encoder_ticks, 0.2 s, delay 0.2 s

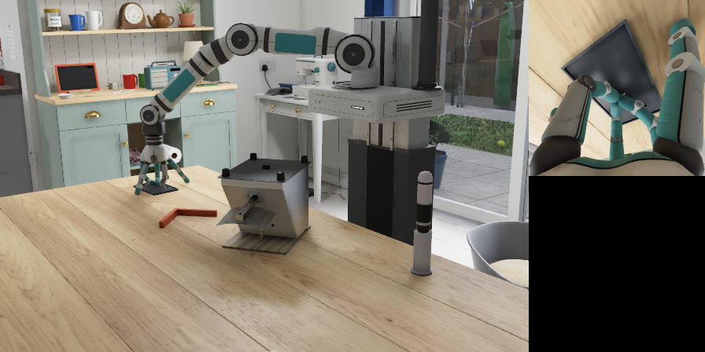R joints 46 76 56 0 48 35, 534 -486 9, 0 0 -100, 16 -99 0, 1, tips 0 -8 132, 100 -32 139, 6 7 133, -5 7 132, -101 -33 139. Torso joints 750. Base. Camera 1396 1487 571, -54 -81 -24, -83 56 -2
2569,2912,2689,2048,2590,2450,1,0,-8,132,100,-32,139,6,7,133,-5,7,132,-101,-33,139,750,0,0,2048

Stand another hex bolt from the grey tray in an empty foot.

2570,2890,2705,2048,2595,2449,0,0,-5,130,103,-34,138,4,5,130,-3,6,130,-99,-33,140,750,0,0,2048
